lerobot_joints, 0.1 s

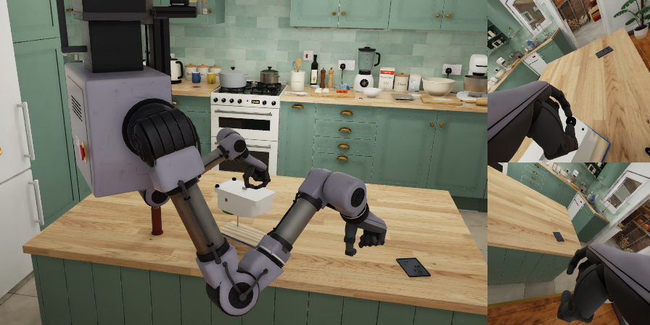R joints 13 16 120 23 -95 -3, 500 -300 313, 0 0 -100, 97 26 0, 17, tips 15 24 108, 23 69 110, 5 44 74, -11 40 66, -27 37 59. L joints 16 10 102 12 -80 -3, 556 313 243, 0 0 -100, -100 9 0, 5, tips 16 -30 109, 22 -57 110, 5 -44 68, -12 -41 61, -27 -39 55. Torso joints 581. Base. Camera -233 -1058 901, 44 83 -33, 88 -47 1
{"right_j1.pos": 12.6, "right_j2.pos": 15.5, "right_j3.pos": 120.4, "right_j4.pos": 23.3, "right_j5.pos": -94.5, "right_j6.pos": -3.4, "right_grip.pos": 18, "right_thumb_x.pos": 15.4, "right_thumb_y.pos": 24.1, "right_thumb_z.pos": 108.5, "right_index_x.pos": 22.8, "right_index_y.pos": 68.5, "right_index_z.pos": 109.9, "right_middle_x.pos": 5.0, "right_middle_y.pos": 43.8, "right_middle_z.pos": 74.4, "right_ring_x.pos": -11.3, "right_ring_y.pos": 39.9, "right_ring_z.pos": 65.7, "right_little_x.pos": -27.0, "right_little_y.pos": 37.2, "right_little_z.pos": 59.5, "left_j1.pos": 15.8, "left_j2.pos": 9.6, "left_j3.pos": 101.6, "left_j4.pos": 12.0, "left_j5.pos": -80.3, "left_j6.pos": -2.5, "left_grip.pos": 5, "left_thumb_x.pos": 15.6, "left_thumb_y.pos": -30.5, "left_thumb_z.pos": 108.7, "left_index_x.pos": 21.8, "left_index_y.pos": -56.9, "left_index_z.pos": 109.6, "left_middle_x.pos": 5.0, "left_middle_y.pos": -43.6, "left_middle_z.pos": 68.3, "left_ring_x.pos": -11.5, "left_ring_y.pos": -41.2, "left_ring_z.pos": 60.8, "left_little_x.pos": -27.3, "left_little_y.pos": -38.6, "left_little_z.pos": 55.0, "t1.pos": 580.8, "forward.pos": 0.0, "left.pos": 0.0, "turn_left.pos": 0.0}

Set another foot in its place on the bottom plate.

{"right_j1.pos": 12.6, "right_j2.pos": 15.5, "right_j3.pos": 120.3, "right_j4.pos": 23.3, "right_j5.pos": -94.5, "right_j6.pos": -3.4, "right_grip.pos": 18, "right_thumb_x.pos": 15.4, "right_thumb_y.pos": 23.5, "right_thumb_z.pos": 108.5, "right_index_x.pos": 23.1, "right_index_y.pos": 67.8, "right_index_z.pos": 109.8, "right_middle_x.pos": 5.0, "right_middle_y.pos": 43.9, "right_middle_z.pos": 73.8, "right_ring_x.pos": -11.4, "right_ring_y.pos": 40.0, "right_ring_z.pos": 65.4, "right_little_x.pos": -27.2, "right_little_y.pos": 37.2, "right_little_z.pos": 58.9, "left_j1.pos": 14.9, "left_j2.pos": 9.3, "left_j3.pos": 100.1, "left_j4.pos": 11.8, "left_j5.pos": -77.8, "left_j6.pos": -2.9, "left_grip.pos": 1, "left_thumb_x.pos": 16.2, "left_thumb_y.pos": -34.2, "left_thumb_z.pos": 107.5, "left_index_x.pos": 21.8, "left_index_y.pos": -54.6, "left_index_z.pos": 108.4, "left_middle_x.pos": 5.0, "left_middle_y.pos": -43.6, "left_middle_z.pos": 68.5, "left_ring_x.pos": -11.4, "left_ring_y.pos": -40.7, "left_ring_z.pos": 61.1, "left_little_x.pos": -27.1, "left_little_y.pos": -38.7, "left_little_z.pos": 54.9, "t1.pos": 580.8, "forward.pos": 0.0, "left.pos": 0.0, "turn_left.pos": 0.0}
